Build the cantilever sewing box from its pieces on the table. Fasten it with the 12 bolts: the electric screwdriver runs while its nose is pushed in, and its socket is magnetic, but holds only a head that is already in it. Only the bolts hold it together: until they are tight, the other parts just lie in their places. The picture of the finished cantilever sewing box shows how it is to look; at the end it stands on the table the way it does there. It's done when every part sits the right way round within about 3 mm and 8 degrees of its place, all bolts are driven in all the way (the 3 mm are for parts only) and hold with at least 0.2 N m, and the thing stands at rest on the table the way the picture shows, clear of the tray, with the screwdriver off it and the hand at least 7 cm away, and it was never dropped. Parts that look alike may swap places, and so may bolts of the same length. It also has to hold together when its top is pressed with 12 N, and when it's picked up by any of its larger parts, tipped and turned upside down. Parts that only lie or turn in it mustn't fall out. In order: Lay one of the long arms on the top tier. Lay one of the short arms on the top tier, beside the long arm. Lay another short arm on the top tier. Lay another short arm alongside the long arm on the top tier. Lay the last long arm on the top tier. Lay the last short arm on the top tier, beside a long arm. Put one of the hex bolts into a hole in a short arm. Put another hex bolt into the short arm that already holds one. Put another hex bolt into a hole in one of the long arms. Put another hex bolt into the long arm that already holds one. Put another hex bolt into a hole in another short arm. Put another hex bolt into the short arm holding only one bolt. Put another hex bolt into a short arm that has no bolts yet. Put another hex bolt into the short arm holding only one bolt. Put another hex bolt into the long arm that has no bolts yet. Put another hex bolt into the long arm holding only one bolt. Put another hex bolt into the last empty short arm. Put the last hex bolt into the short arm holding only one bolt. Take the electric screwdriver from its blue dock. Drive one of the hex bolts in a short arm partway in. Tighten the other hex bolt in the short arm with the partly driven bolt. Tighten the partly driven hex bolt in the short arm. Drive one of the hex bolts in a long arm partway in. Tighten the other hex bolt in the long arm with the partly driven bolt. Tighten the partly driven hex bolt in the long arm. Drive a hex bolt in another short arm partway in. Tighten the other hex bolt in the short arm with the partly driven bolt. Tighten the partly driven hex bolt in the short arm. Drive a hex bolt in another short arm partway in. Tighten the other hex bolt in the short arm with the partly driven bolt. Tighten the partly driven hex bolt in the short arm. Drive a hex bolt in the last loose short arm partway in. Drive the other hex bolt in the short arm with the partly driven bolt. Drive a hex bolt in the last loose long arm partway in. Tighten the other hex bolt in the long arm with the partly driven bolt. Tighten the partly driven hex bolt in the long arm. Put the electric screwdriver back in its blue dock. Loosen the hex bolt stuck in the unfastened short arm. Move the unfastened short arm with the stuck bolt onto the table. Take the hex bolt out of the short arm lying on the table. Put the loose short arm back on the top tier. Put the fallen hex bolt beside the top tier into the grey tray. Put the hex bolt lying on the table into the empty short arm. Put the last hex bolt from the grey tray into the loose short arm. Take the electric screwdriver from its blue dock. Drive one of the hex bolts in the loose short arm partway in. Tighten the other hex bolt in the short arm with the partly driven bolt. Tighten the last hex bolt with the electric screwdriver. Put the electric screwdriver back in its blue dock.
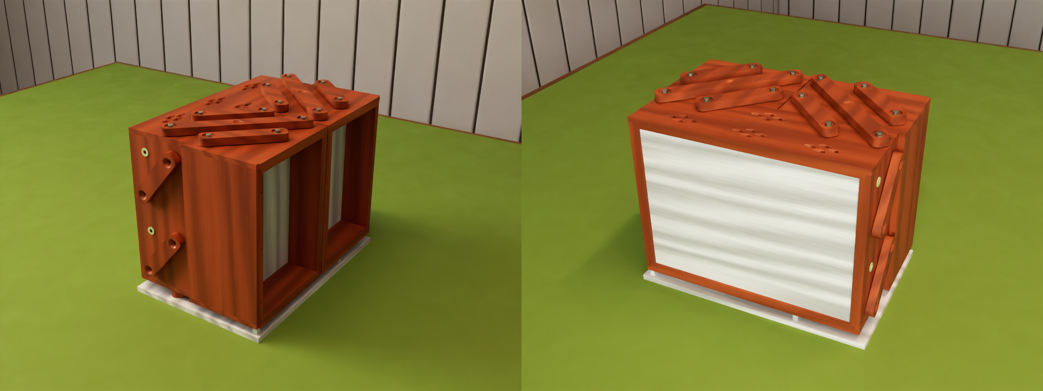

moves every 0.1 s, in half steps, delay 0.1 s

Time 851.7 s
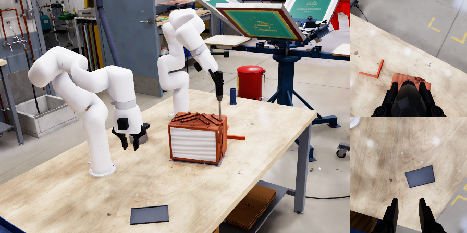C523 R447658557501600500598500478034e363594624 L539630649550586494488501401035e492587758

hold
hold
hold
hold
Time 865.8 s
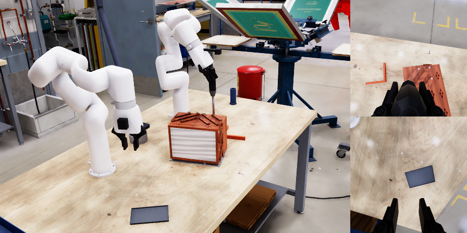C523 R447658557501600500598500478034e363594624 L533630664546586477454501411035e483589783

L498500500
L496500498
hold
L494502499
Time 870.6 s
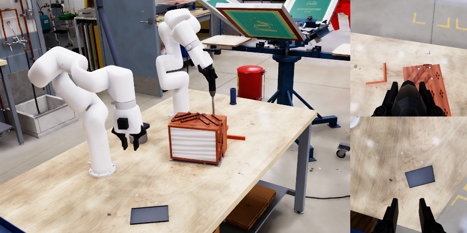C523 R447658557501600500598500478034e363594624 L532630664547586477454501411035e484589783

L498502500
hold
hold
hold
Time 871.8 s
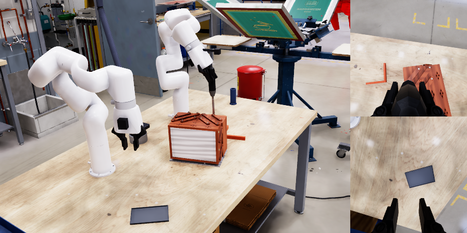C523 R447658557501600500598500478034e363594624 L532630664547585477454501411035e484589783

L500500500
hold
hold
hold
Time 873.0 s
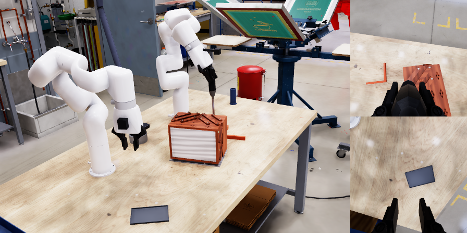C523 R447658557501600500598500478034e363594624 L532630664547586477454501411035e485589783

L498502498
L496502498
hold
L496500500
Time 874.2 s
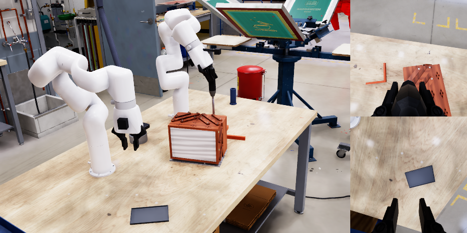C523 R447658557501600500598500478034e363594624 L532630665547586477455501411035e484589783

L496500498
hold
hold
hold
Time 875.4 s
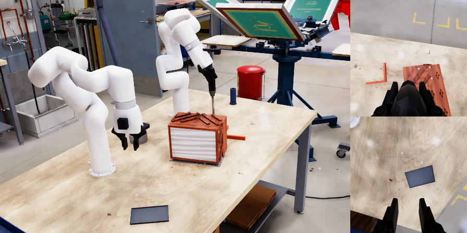C523 R447658557501600500598500478034e363594624 L532630664547586477454501411035e484589783

L504486500
L504478502
L502468498
L504470496
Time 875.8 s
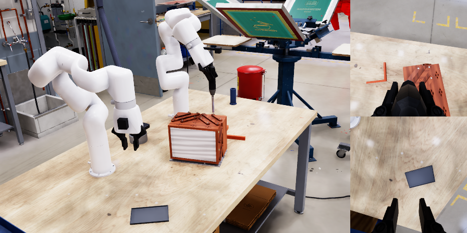C523 R447658557501600500598500478034e363594624 L532628664545586477454500411035e485589783

L504478496
L502488498
hold
hold
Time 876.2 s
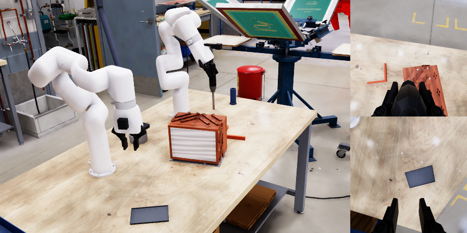C523 R447658557501600500598500478034e363594624 L533624664545586477454500411035e485589782

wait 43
L500502502
L500508504
L500514504
L500516504
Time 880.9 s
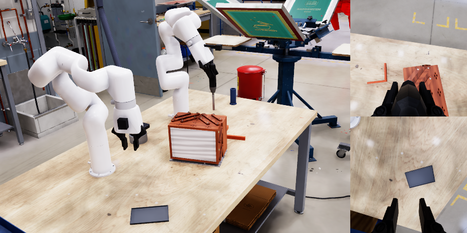C523 R447658557501600500598500478034e363594624 L533626664545586477454501411035e485589782

L500514504
L500512504
L500508500
L498508500
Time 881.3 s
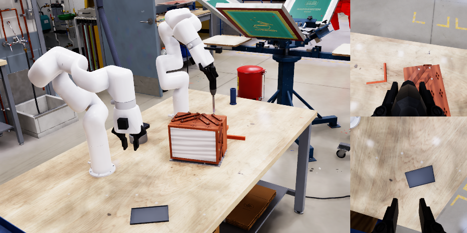C523 R447658557501600500598500478034e363594624 L533629665545586477454500411035e485589783

L498506500
L498504500
L500504500
L502504500
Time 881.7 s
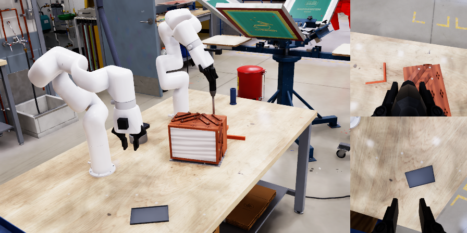C523 R447658557501600500598500478034e363594624 L533630665545586477454500411035e485589783

L500506500
hold
L500506500
hold
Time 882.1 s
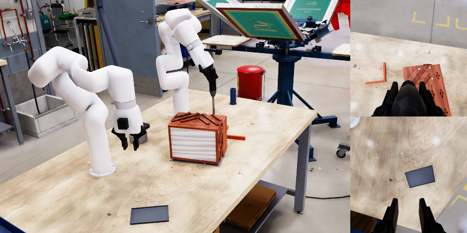C523 R447658557501600500598500478034e363594624 L533630665545586477454500411035e485589783

hold
hold
L500504500
hold
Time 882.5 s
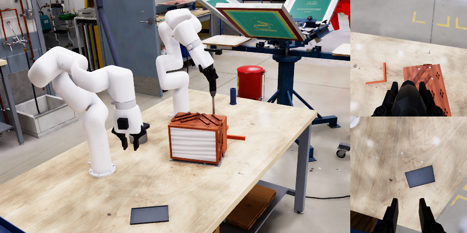C523 R447658557501600500598500478034e363594624 L533630665545586477454500411035e485589783

hold
hold
L502502500
hold
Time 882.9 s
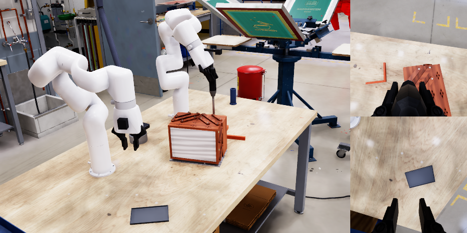C523 R447658557501600500598500478034e363594624 L533630665545586477454500411035e485589783

hold
hold
hold
hold
hold
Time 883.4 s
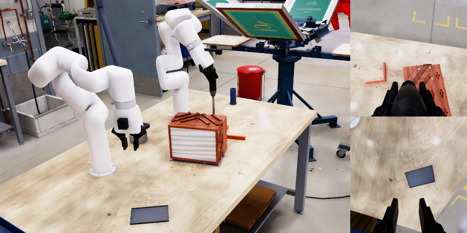C523 R447658557501600500598500478034e363594624 L533630665545586477454500411035e485589783

hold
hold
hold
L500502500
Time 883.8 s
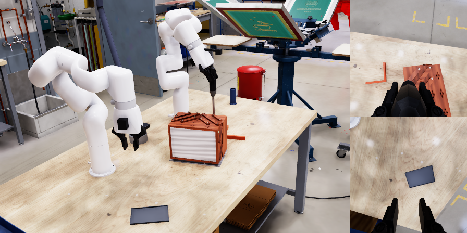C523 R447658557501600500598500478034e363594624 L533630665545586477454500411035e485589783

hold
hold
hold
L500500500
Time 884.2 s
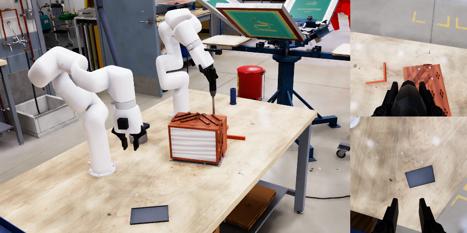C523 R447658557501600500598500478034e363594624 L533630665545586477454500411035e485589783

hold
hold
hold
hold
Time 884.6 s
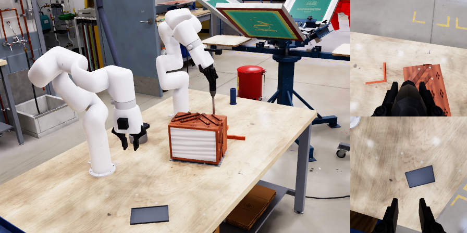C523 R447658557501600500598500478034e363594624 L533630665545586477454500411035e485589783

hold
hold
hold
L498502498
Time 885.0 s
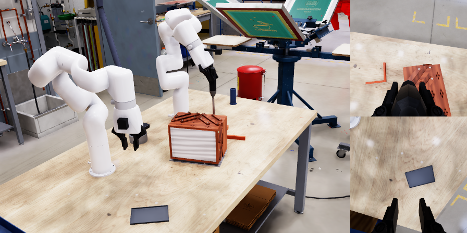C523 R447658557501600500598500478034e363594624 L533630665545586477454500411035e485589783

L494502499
L494502497
L494500499
L496500498
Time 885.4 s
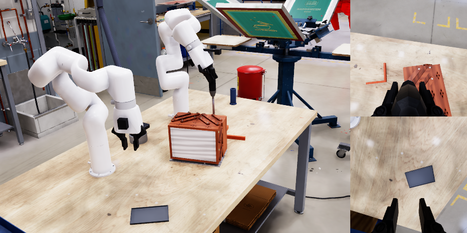C523 R447658557501600500598500478034e363594624 L532630664547586477455501411035e485589783

hold
hold
L498502500
L500502502
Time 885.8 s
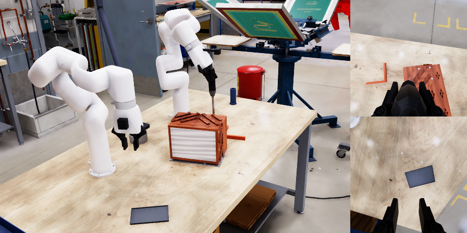C523 R447658557501600500598500478034e363594624 L532630664547585478455501411035e484589783

hold
L502500500
hold
hold
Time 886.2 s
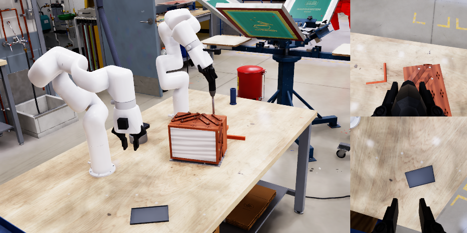C523 R447658557501600500598500478034e363594624 L532630665547586477454501411035e484589783

L498502498
hold
hold
hold
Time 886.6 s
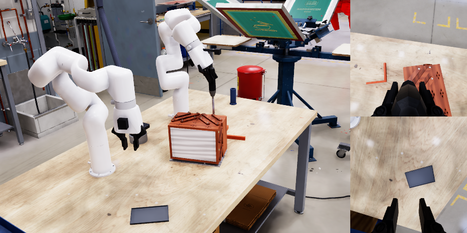C523 R447658557501600500598500478034e363594624 L532630664546586478455501411035e485589783

hold
hold
hold
hold
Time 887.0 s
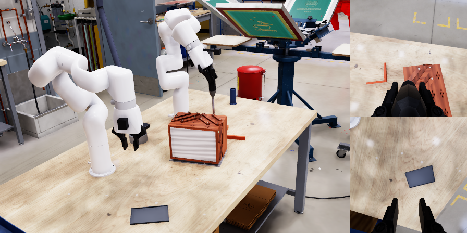C523 R447658557501600500598500478034e363594624 L532630664547586478455502411035e485589783

hold
hold
hold
hold
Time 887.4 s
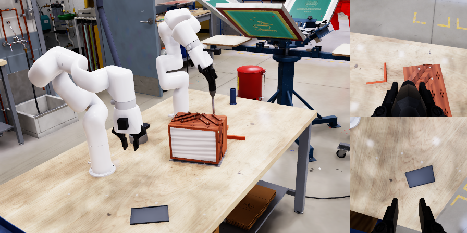C523 R447658557501600500598500478034e363594624 L532630664547586478455502411035e485589783

L498500500
hold
hold
hold
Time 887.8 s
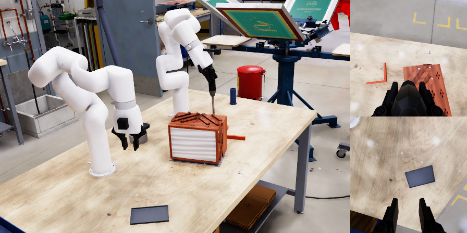C523 R447658557501600500598500478034e363594624 L532630665547586478455501411035e484589783

hold
hold
hold
hold
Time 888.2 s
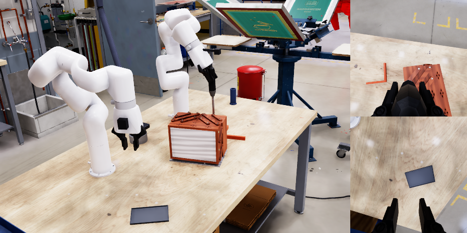C523 R447658557501600500598500478034e363594624 L532630664547586478454501411035e484589783

hold
hold
Le510500501
hold
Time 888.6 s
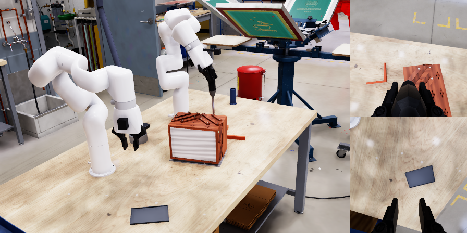C523 R447658557501600500598500478034e363594624 L532630664547586477454501411035e484589783

hold
L502502498
hold
L498500496
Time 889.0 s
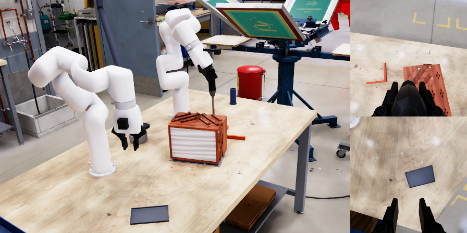C523 R447658557501600500598500478034e363594624 L532630664547586478454502411035e486589783

hold
L494500497
hold
L496500500
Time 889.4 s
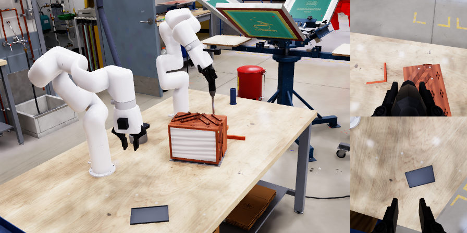C523 R447658557501600500598500478034e363594624 L532630664547586478455502411035e486589783

L500500502
L502500504
L504502502
L504500502
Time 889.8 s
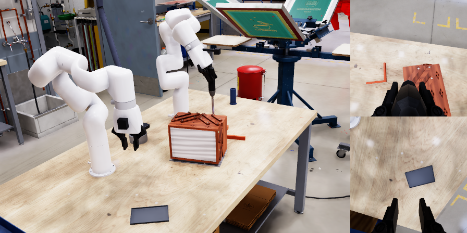C523 R447658557501600500598500478034e363594624 L532630664546586477454501411035e486589783

L502500500
L500500498
hold
L496500496
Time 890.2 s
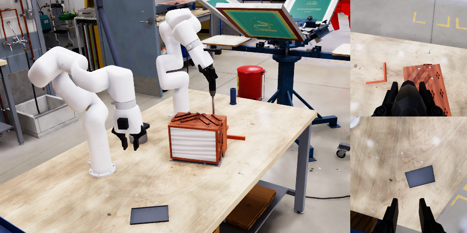C523 R447658557501600500598500478034e363594624 L532630665546586478455501411035e486589783

hold
hold
L500502500
hold
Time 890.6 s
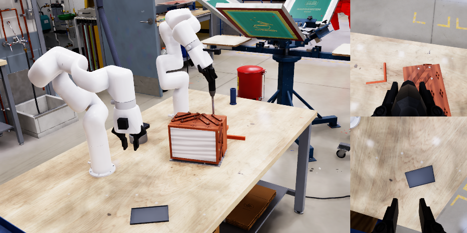C523 R447658557501600500598500478034e363594624 L532630664546586478454501411035e486589783

hold
hold
hold
hold
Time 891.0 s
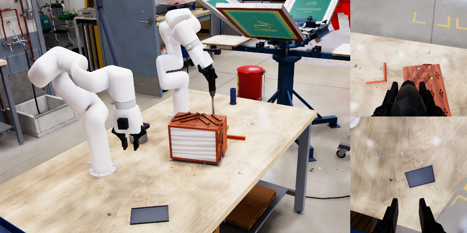C523 R447658557501600500598500478034e363594624 L532630664546586478454501411035e486589783

hold
hold
hold
L500500500
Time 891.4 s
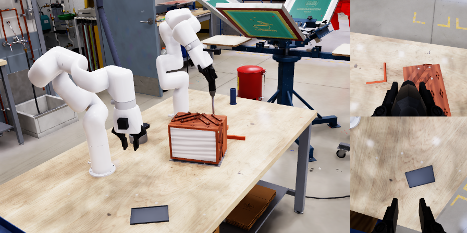C523 R447658557501600500598500478034e363594624 L532630664546586478454501411035e486589783

hold
hold
hold
hold
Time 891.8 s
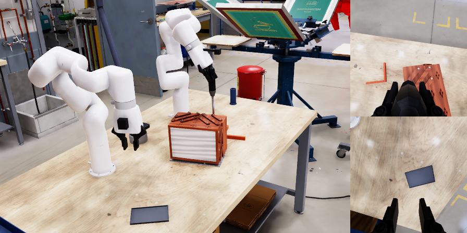C523 R447658557501600500598500478034e363594624 L532630664546586477454501411035e486589783

hold
hold
hold
hold
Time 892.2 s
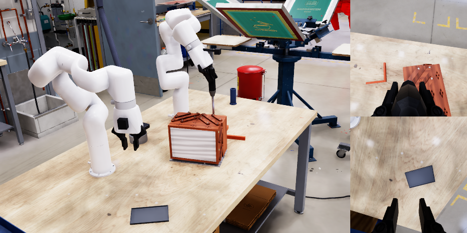C523 R447658557501600500598500478034e363594624 L532630664546586477454501411035e486589783

hold
hold
L500490500
L500480500
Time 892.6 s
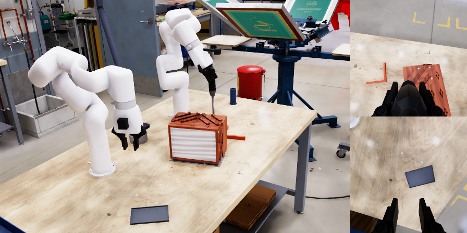C523 R447658557501600500598500478034e363594624 L532630664546586477454501411035e486589783

L502468498
L504464496
L504476496
L502486498
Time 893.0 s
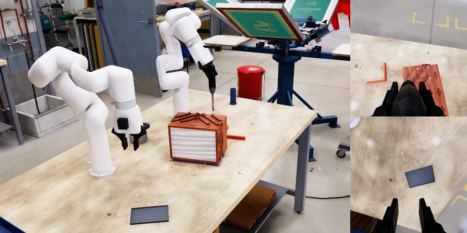C523 R447658557500600500598500478034e363594624 L532625664545586477454501411035e486589782

hold
hold
hold
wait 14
L500504502500488500500
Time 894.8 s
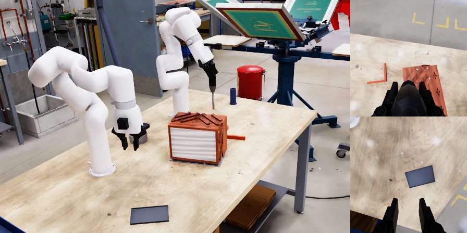C523 R447658557501600500598500478034e363594624 L533624664545586477454500411035e486589782

L500510504500476500500
L498516504500468500500
L500514504500466500500
L500514502500468500500
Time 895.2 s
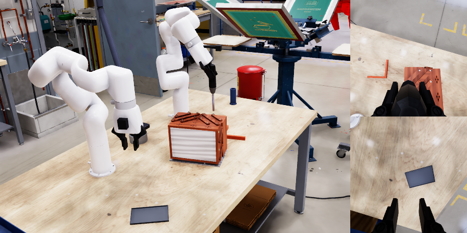C523 R447658557501600500598500478034e363594624 L533626664548586485470500404035e486588779

L500512502502470500500
L498506500500480500500
L498506500
L502506502
